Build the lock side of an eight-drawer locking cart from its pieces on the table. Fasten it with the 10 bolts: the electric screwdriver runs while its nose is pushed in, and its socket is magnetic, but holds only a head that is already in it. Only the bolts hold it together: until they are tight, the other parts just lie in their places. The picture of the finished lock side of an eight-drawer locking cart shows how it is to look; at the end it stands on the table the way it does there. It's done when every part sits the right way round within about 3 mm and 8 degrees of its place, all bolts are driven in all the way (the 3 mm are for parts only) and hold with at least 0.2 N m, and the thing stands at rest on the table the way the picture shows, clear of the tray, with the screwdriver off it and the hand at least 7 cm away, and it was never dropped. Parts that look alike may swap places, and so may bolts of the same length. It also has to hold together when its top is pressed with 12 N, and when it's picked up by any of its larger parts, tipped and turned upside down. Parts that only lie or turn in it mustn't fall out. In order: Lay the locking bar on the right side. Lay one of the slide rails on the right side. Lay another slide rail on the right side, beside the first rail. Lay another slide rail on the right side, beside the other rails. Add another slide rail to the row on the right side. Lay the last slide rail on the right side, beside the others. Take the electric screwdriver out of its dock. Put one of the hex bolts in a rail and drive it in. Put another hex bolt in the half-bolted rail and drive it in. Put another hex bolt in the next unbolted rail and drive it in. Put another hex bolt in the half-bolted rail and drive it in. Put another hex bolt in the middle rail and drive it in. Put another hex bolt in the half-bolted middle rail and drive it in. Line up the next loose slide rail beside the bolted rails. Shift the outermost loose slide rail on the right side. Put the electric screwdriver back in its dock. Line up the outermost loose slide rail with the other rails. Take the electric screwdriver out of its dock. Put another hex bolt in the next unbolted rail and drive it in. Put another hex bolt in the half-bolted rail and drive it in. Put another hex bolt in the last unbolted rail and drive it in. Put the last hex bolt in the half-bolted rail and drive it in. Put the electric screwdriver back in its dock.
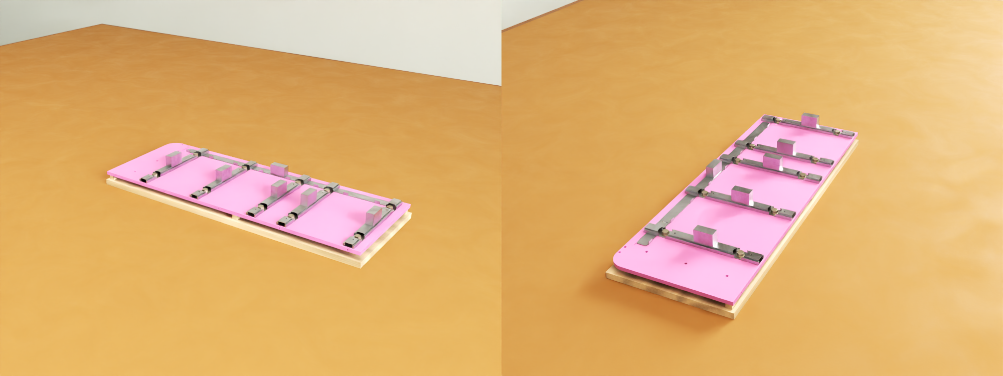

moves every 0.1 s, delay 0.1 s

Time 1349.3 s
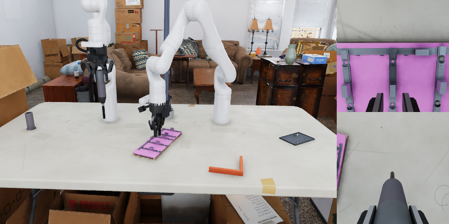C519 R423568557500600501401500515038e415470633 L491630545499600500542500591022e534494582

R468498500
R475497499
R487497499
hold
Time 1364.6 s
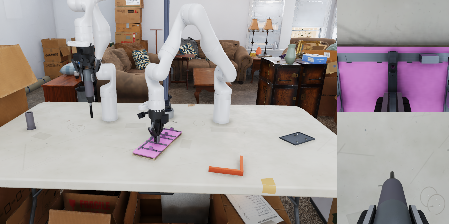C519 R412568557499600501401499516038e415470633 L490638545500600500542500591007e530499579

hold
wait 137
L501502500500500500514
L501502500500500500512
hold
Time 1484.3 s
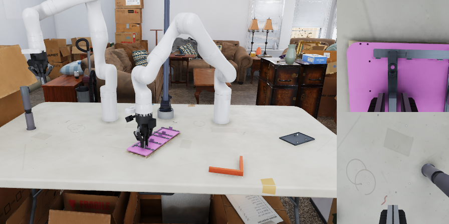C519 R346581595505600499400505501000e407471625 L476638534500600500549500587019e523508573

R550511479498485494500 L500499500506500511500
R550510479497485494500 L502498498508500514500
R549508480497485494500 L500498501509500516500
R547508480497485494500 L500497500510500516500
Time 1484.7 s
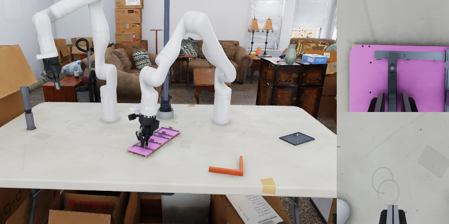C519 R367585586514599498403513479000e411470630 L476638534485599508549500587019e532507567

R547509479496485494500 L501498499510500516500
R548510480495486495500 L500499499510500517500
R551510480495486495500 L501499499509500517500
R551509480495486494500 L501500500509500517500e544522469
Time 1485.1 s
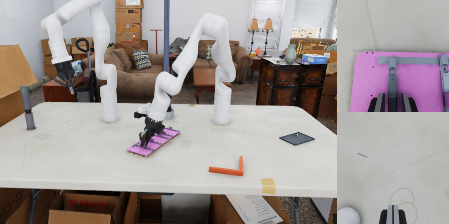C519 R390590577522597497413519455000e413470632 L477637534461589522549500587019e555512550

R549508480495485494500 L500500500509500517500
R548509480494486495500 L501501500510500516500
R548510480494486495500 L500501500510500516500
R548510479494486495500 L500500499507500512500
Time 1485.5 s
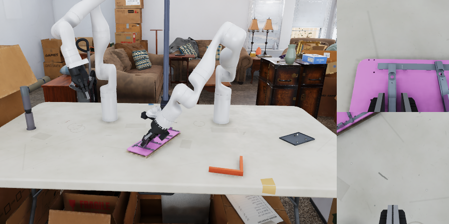C519 R408593570529596496424521439000e413470631 L477637534444577531549500587019e567520542

R549510479493486494500 L500500499503500506500
R549510479493486494500
R548510480493487495500
R548511480492487495500 L501501500
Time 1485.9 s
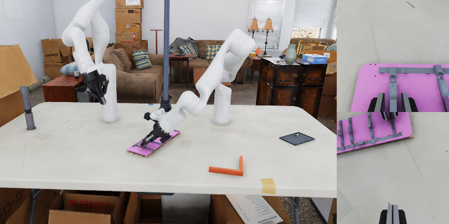C519 R431598560538592495442519421000e413471622 L477637534438571535549500587019e575527537

R548512481492487495500
R546517482492487495500e505506471
R543523484491487495500
R537530486491488495500
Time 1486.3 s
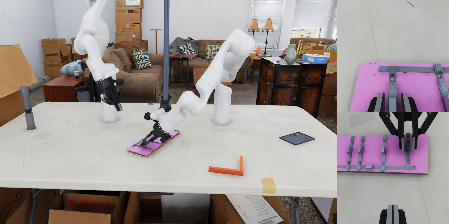C519 R449603554544589493458514411000e414473613 L477637534438571535549500587019e576527537

R531534488491488495500e484516454
R524536490492490495500e471521451
R519534494493491496500e462525452
R515533496493492497500e455530453
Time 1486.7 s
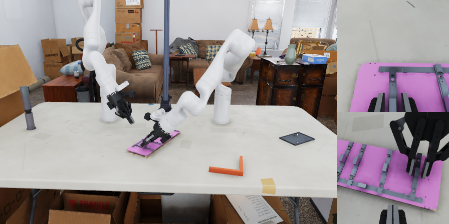C519 R463619550552585492476505403000e406482589 L477637534438571535549500587019e575527537

R513533496494494497500
R513534495496496497500
R511529495
R509522496
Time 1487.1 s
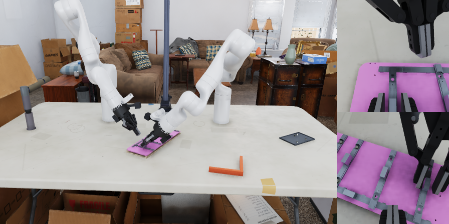C519 R468632549555583491483501401000e394493575 L477637534438571534549500587019e575527537

R506512497
R502505498
hold
hold
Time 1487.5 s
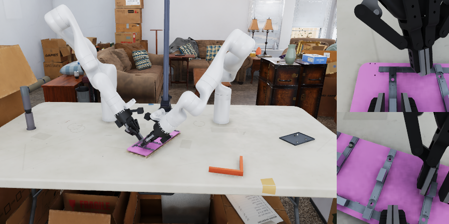C519 R471636548555583491483500401000e385504566 L477637534438571535549500587019e576527537

hold
hold
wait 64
L500500500500500500481
R500501500
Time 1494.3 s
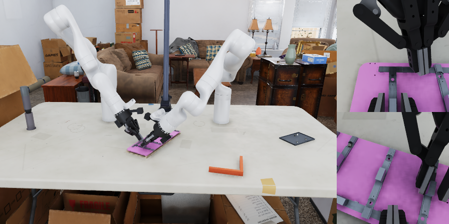C519 R470636548555583490483500402000e385504566 L477637534438571535549500587019e576527537

R499503500
R499504500
R499503501
R499502501
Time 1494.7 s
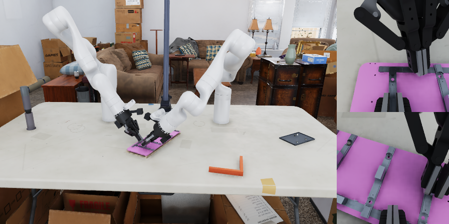C519 R470637548555583491483500402000e383506565 L477637534438571535549500587007e576527537

hold
hold
hold
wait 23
R499502500
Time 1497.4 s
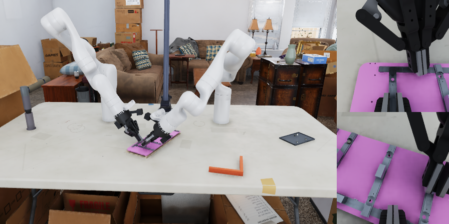C519 R470638548555583490483500402000e382507564 L477637534438571535549500587007e576527537

R499505500
R498507500
R498508500
R497510500
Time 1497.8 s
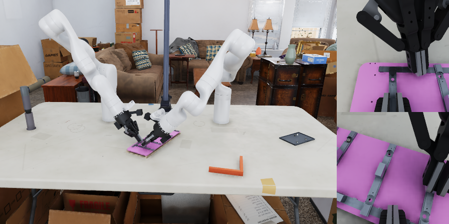C519 R470638548556582490483500401000e379509564 L477637534438571534549500587007e575527537

R497511500
hold
hold
R496512500
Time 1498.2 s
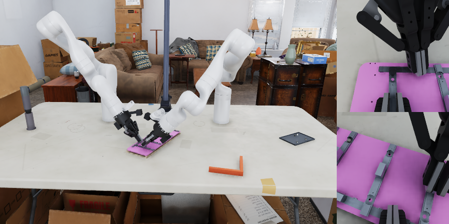C519 R470638548557582490483500401000e377511563 L477637534438571534549500587007e575527537

hold
hold
R497511500
hold
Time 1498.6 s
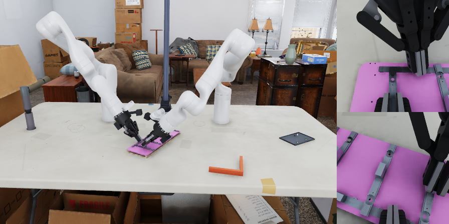C519 R470638548557582490483500401000e377511563 L477637534438571534549500587007e575527537

R496512500
hold
R497511500
hold
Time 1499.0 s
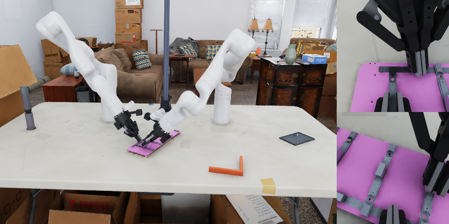C519 R470638548557582490483499401000e377511563 L477637534438571534549500587007e575527537

hold
hold
hold
hold
Re506504494
Re506504494
Re506504494
Re506504494
Re506504494
Re506504494
Re506504494
Re506504494
Re506504494
Re506504494
Re506504494
Re506504494
Re506504494
Re506504494
Re506504494
Re506504494
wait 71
L500501501500498500500
L501501502500497500500
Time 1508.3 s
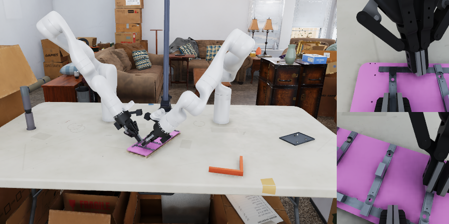C519 R470638548557582490483500401000e377511563 L477637534438571534549500587007e575527537

L501501502501497500500
L502501502501498500500
L501501501500500500500
L501501499500503500500
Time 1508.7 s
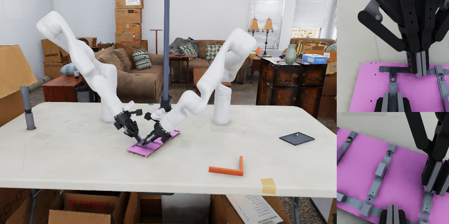C519 R470638548557582490483499401000e377511563 L477637534437571532546501589007e577526537

L500501498501505500500
L500501497501506500500
L501501498500505500500
L501501498
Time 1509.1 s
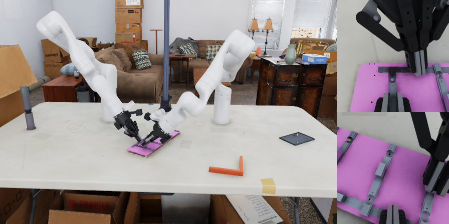C519 R470638548557582490483500401000e377511563 L477637534439570537552500586007e574528536

L502501499499500500500
L503501500500498500500
L503501501500495500500
L504501502500494500500
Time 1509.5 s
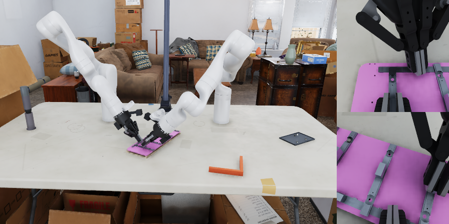C519 R470638548557582490483499401000e377511563 L477637534438570535549500587007e576528537

hold
L503501501500498499500
R496511500 L503501500500501499500
L502501498500503500500
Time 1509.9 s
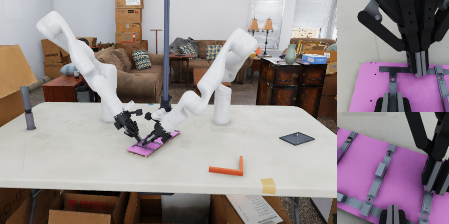C519 R470638548557582490483499401000e377511563 L477637534437570532546501589007e577526537

L502501497501505500500
L501501496500506499500
L501501497499505499500
L502501498
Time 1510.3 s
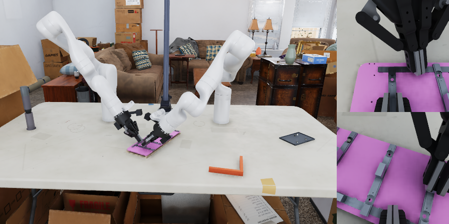C519 R470638548557582490483500401000e377511563 L477637534439570537552500585007e575528536

L503501499500499500500
L503501499500497500500
L504501500
L504501500500498499500
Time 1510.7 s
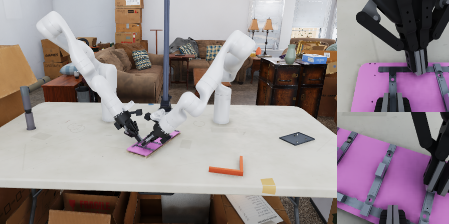C519 R470638548557582490483500401000e377511563 L477637534438570536550501586007e576528536

hold
hold
hold
hold
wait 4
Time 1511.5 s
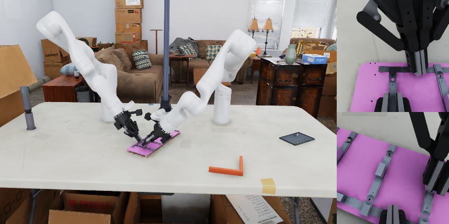C519 R470638548557582490484500401000e377511563 L477637534438570535549500587007e576528537

hold
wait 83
L503501499500498500500
L504501500500496500500
L505501500500495499500
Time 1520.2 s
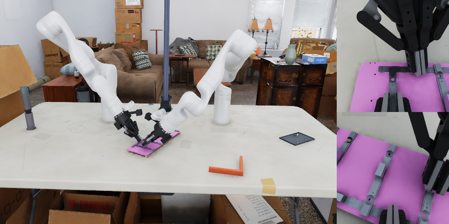C519 R470638548557582490484499401000e377511563 L478637534437570533547501588007e578527537

L505501500500495499500
L504501499500499499500
L503501497500503499500
L502500496500507499500
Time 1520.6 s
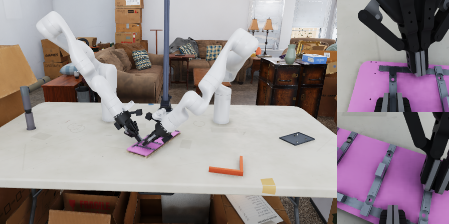C519 R470638548557582490484500401000e377511563 L478637534436570532545500589007e579526537

L501500494499509500500
L502501494499508500500
L502501495499505500500
L503501497499500500500
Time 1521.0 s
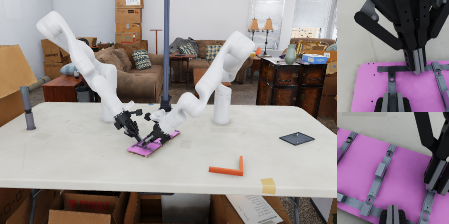C519 R470638548557582490484499401000e377511563 L477637533440570539554500584007e575530536

L504500498499497499500
L505500500499493499500
L506501501500491499500
L507501501500492500500
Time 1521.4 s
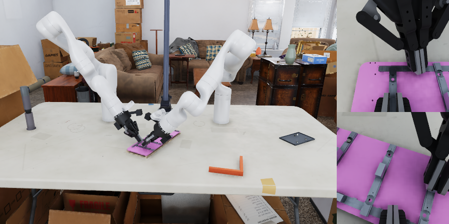C519 R470638548557582490484499401000e377511563 L478637534437570533547501588007e578527537

L506501501500495499500
L505501499500499499500
L504501497501504499500
L502501495501507499500
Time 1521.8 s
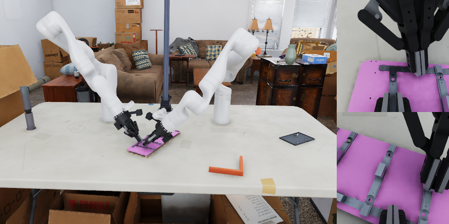C519 R470638548557582490484499401000e377511563 L478637534436570532546500589007e579527537

L502500494499509499500
L502500494499508499500
L502501494499505500500
L503501496499501500500
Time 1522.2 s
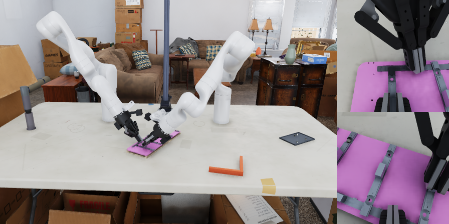C519 R470638548557582490484499401000e377511563 L478637533440570539554500584007e575529536

L504500498499496500500
L505500500499493499500
L506500501500491499500
L507500501500492500500
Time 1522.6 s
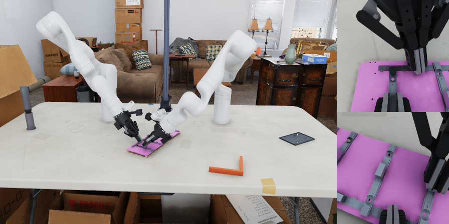C519 R470638548557582490484499401000e377511563 L478637534437570533547501588007e578527537

L506501500500495500500
L505500498500500499500
L504500496500503499500
L503500495500506499500
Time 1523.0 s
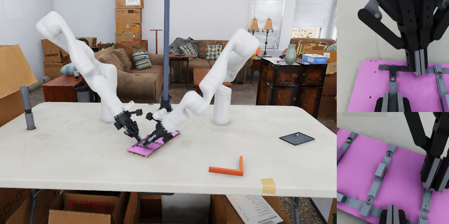C519 R470638548557582490484499401000e377511563 L478637534436570532546500589007e579527537

L502501493500509499500
L502501493499508499500
L502501494499505500500
L503501496499500500500
